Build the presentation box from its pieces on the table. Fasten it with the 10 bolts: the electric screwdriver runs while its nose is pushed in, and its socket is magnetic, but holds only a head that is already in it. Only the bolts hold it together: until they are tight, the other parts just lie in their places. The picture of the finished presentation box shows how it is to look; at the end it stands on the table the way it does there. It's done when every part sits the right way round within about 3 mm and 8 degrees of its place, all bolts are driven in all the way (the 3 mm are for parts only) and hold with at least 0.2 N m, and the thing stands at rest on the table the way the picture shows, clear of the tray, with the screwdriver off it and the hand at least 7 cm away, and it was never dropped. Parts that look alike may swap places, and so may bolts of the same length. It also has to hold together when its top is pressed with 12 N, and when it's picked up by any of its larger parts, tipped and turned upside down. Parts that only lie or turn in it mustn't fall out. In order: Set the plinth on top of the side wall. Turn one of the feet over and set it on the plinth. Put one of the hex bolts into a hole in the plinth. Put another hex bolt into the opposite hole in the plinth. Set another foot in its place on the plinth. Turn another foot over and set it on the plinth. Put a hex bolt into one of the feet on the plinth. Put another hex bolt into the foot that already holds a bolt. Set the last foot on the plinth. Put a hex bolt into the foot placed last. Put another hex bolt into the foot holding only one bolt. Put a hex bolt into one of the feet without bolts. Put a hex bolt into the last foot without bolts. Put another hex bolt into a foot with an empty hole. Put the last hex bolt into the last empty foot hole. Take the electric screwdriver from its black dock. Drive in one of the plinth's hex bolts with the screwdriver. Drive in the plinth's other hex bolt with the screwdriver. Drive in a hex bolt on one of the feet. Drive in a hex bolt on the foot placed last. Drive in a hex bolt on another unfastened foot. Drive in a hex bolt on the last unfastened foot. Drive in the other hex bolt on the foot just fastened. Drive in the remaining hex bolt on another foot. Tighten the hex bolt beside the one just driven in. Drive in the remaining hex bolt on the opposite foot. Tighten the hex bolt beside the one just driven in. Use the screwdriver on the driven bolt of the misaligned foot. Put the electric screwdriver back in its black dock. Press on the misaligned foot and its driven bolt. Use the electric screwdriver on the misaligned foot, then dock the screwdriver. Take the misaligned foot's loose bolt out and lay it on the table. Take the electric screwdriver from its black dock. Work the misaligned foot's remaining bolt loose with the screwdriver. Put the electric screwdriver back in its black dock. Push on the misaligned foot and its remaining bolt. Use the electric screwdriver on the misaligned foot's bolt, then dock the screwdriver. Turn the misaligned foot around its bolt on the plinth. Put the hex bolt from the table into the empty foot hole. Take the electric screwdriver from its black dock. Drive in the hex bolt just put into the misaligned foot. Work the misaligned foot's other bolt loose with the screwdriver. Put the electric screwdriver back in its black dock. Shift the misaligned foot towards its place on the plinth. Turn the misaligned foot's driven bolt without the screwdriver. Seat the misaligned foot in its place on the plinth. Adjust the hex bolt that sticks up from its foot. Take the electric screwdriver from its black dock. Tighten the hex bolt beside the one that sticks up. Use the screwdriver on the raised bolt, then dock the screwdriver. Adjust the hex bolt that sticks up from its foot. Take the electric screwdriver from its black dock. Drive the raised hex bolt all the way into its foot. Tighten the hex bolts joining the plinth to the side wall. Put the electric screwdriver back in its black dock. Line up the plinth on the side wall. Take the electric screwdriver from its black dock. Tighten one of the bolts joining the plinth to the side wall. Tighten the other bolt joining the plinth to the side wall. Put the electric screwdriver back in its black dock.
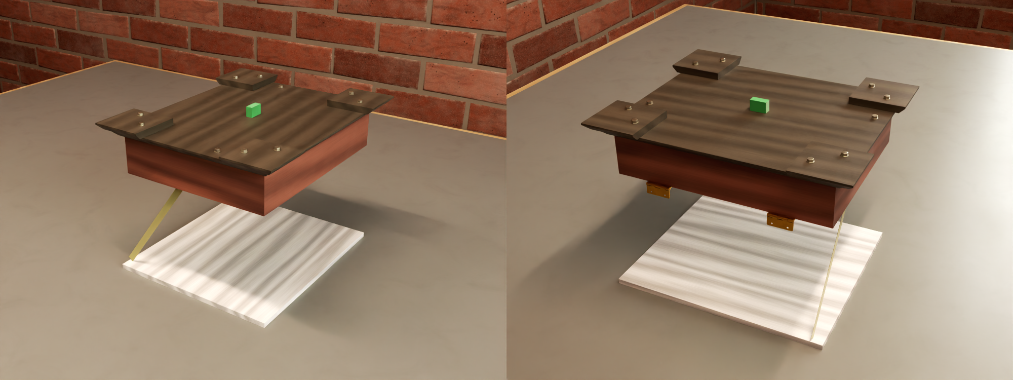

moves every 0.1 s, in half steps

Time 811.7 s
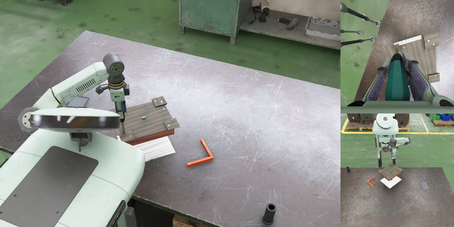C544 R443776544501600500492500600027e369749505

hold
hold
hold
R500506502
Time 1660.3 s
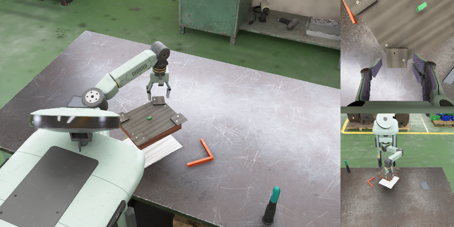C544 R480801601495600497401494488075e418762545

hold
hold
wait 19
R500502500
R500506500
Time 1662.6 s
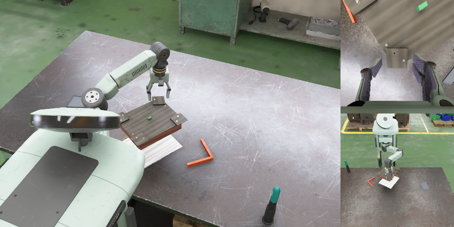C544 R480802601495600497401494488075e418763545

R500512500
R500518498500500498500
R498518498
R498514500
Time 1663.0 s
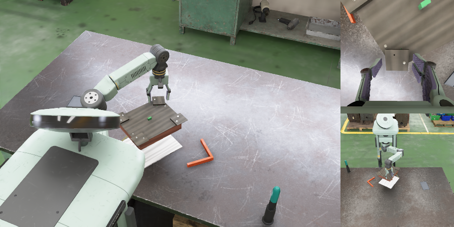C544 R480805601496600497401495488075e416764545

R500510500
hold
R500502500
R500502500500500500470
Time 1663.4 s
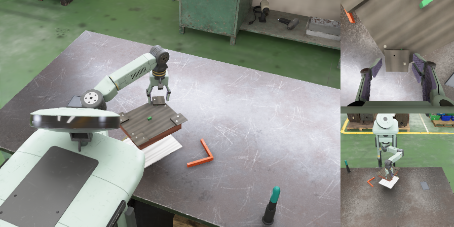C544 R480806601496600497401495488075e416765545

hold
hold
hold
hold
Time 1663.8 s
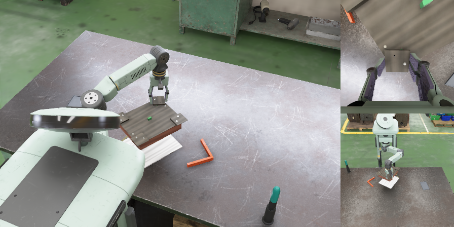C544 R480806601496600497401495488059e416765545

hold
hold
hold
hold
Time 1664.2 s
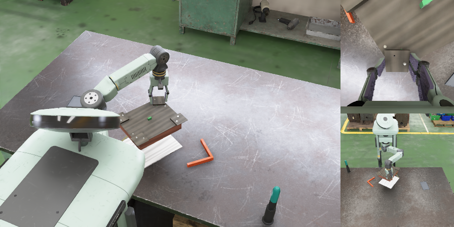C544 R480806601495600497401495488058e416765545

hold
hold
hold
hold
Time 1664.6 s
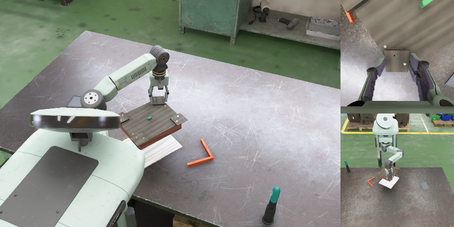C544 R480806601495600497401495488058e416765545

hold
hold
hold
R500498500
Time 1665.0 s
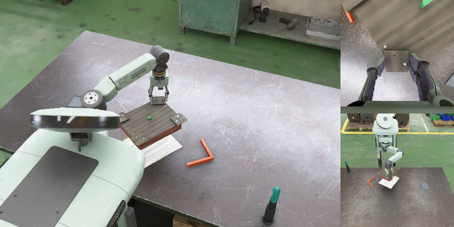C544 R480806601495600497401495488058e416765545

hold
hold
hold
hold
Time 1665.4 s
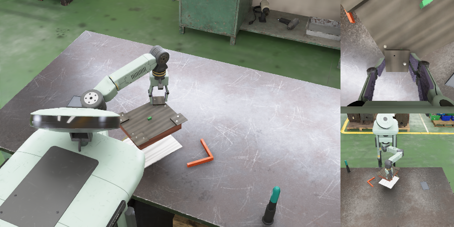C544 R480806601496600497401495488058e416765545

hold
hold
hold
hold
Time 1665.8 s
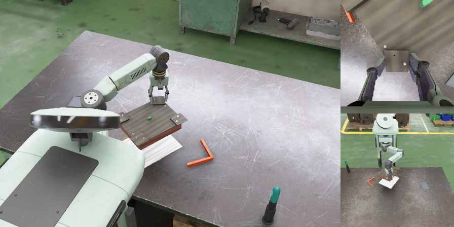C544 R480806601496600497401495488058e416765545

hold
hold
hold
hold
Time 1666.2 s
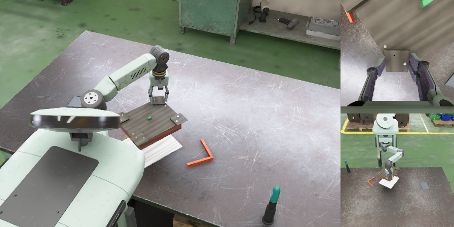C544 R480806601496600497401495488058e416765545

hold
hold
hold
hold
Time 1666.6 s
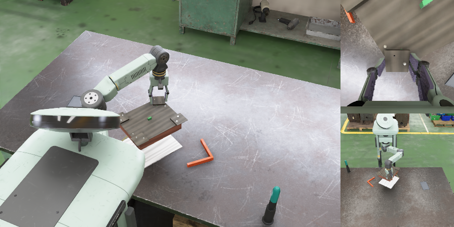C544 R480806601496600497401495488058e416765545

hold
hold
hold
hold
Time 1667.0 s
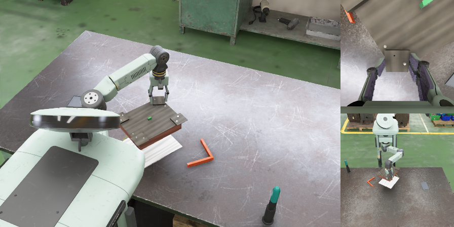C544 R480806601496600497401495488058e416765545

hold
hold
hold
hold
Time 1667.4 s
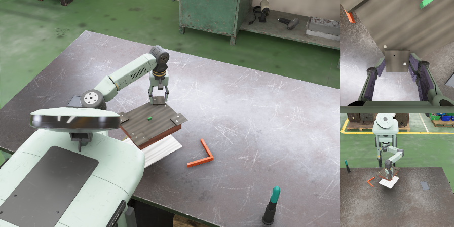C544 R480806601496600497401495488058e416765545

hold
hold
hold
hold
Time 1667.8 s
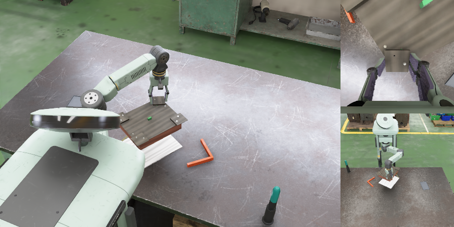C544 R480806601496600497401495488058e416765545

hold
hold
hold
hold
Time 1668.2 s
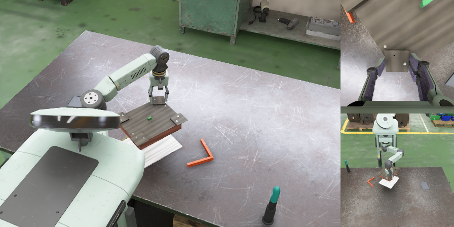C544 R480806601496600497401495488058e416765545

hold
hold
hold
hold
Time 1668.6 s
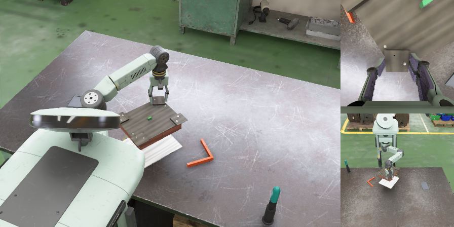C544 R480806601496600497401495488058e416765545

hold
hold
hold
hold
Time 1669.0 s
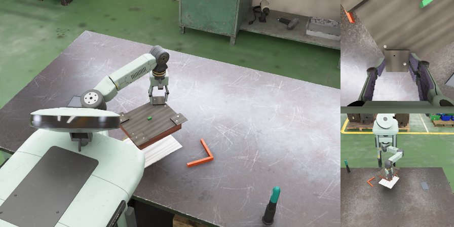C544 R480806601496600497401495488058e416765545

hold
hold
hold
hold
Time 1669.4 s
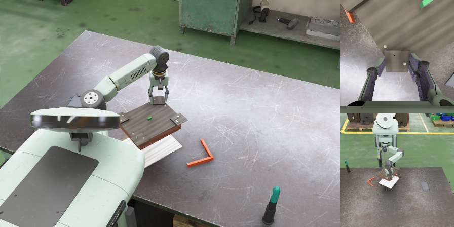C544 R480806601496600497401495487058e416765545

hold
hold
hold
hold
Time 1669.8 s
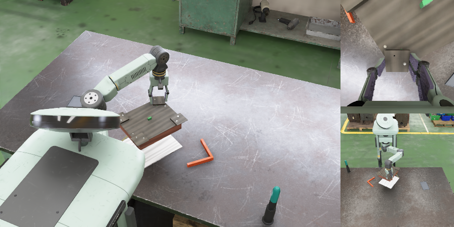C544 R480806601496600497401495488058e416765545

hold
R500500500502500500500
hold
R500502500504500497500
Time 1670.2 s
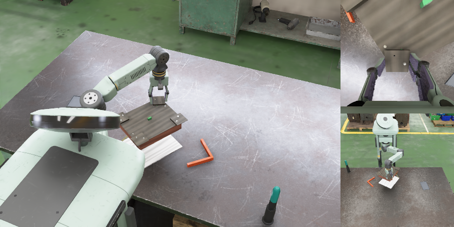C544 R480806601496600498401495488058e416765545

hold
R500504500504500497500
hold
hold
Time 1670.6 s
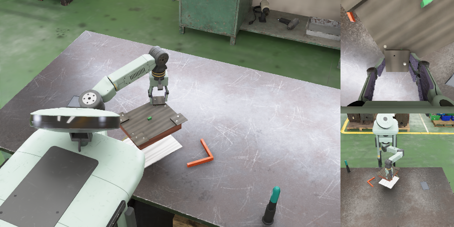C544 R480806600497600499401497487058e414765545

R500504500502502498500
hold
hold
hold
hold
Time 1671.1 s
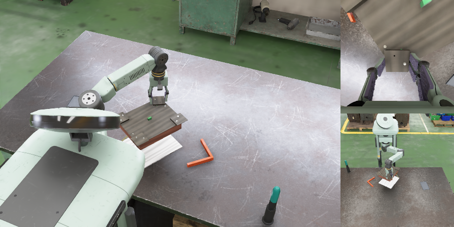C544 R480806600497600499401497488058e414765545

hold
hold
hold
hold
R500504500502498500500
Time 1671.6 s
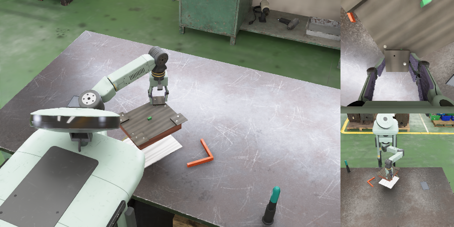C544 R480806600497600499401497488058e414765545

R500504500502494500500
R500504502500492498500
hold
hold
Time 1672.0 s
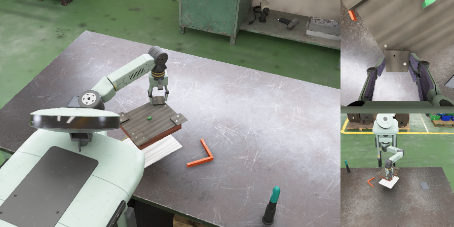C544 R480806601498600499401498485058e414765545

R500506500502500500500
hold
hold
hold
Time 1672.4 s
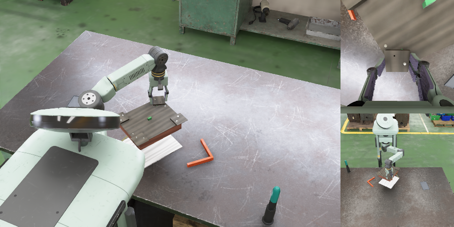C544 R480806601498600499401498485058e414765545

hold
hold
hold
R500504500500498500500
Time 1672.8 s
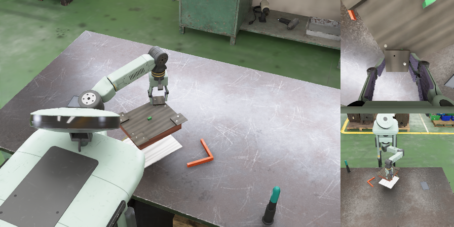C544 R480806601498600499401498485058e414765545

R500504500500494500500
R500504500500492500500
hold
hold
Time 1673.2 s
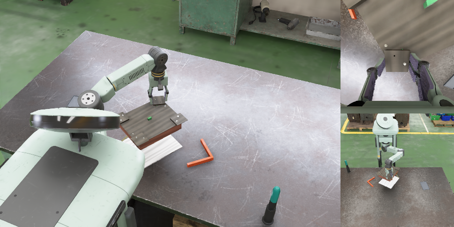C544 R480806601498600500401498483058e413765545

hold
hold
hold
hold
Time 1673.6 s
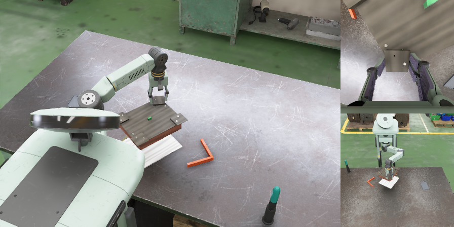C544 R480806601498600500401498483058e413765545

hold
hold
R500504502498492500500
R500504502498488500500
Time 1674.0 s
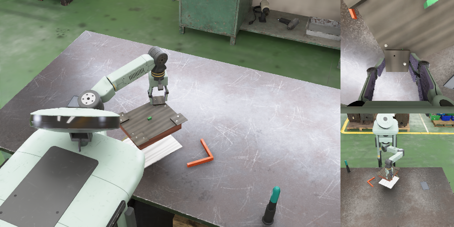C544 R480806601498600500402498482058e413765545

hold
hold
hold
hold
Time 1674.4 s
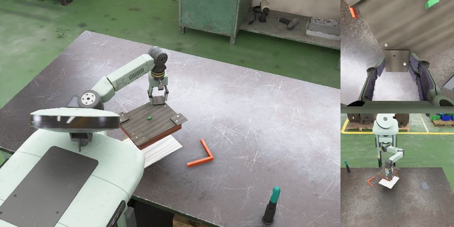C544 R480806601498600500402498480058e413765545

hold
hold
hold
hold
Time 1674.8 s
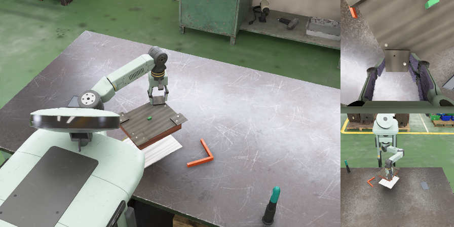C544 R480806601498600500402498480058e413765545

hold
hold
hold
hold
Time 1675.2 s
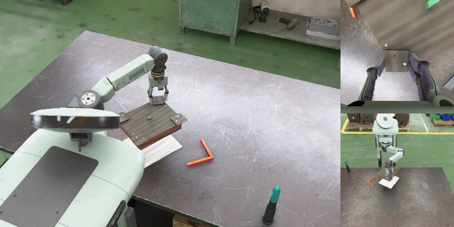C544 R480806601498600500402498480058e413765545

hold
hold
hold
hold
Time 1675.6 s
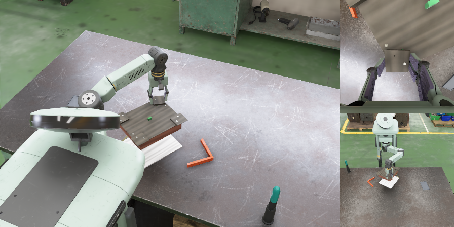C544 R480806601498600500402498480058e414765545

hold
hold
hold
hold
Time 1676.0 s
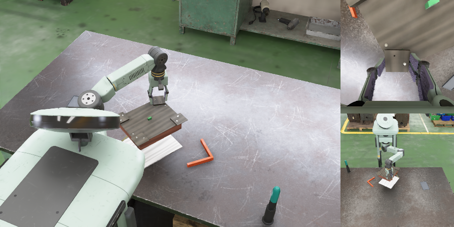C544 R480806601498600500402498480058e414765545

hold
hold
hold
hold
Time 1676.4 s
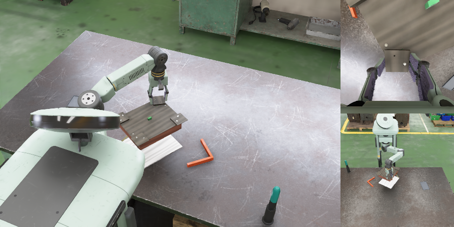C544 R480806601498600500402498480058e414765545

hold
hold
hold
hold
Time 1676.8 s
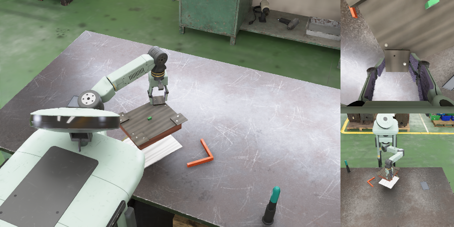C544 R480806601498600500402498480058e414765545

hold
hold
hold
hold
